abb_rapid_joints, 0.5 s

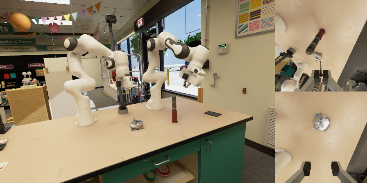R joints 15 -20 25 145 12 53 -66, 386 -79 1050, -1 4 -100, 99 12 0, 42. L joints 33 3 -36 119 19 78 77, 544 326 1058, -30 -30 -91, 95 -9 -28, 6. Camera 1318 -375 1227, -91 38 -18, 40 91 -7
T_ROB_R: MoveAbsJ [14.7,-19.8,25.0,144.8,12.2,52.6,-65.9], vmax, fine, tool0;
T_ROB_R: g_MoveTo 41.6;
T_ROB_L: MoveAbsJ [33.0,2.7,-35.9,119.4,18.6,78.2,76.9], vmax, fine, tool0;
T_ROB_L: g_MoveTo 6.1;

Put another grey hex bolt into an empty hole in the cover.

T_ROB_R: MoveAbsJ [14.6,-19.8,25.2,144.7,11.9,52.6,-65.4], vmax, fine, tool0;
T_ROB_L: MoveAbsJ [35.4,2.4,-30.3,122.5,31.7,81.5,66.9], vmax, fine, tool0;
T_ROB_L: g_MoveTo 0.1;
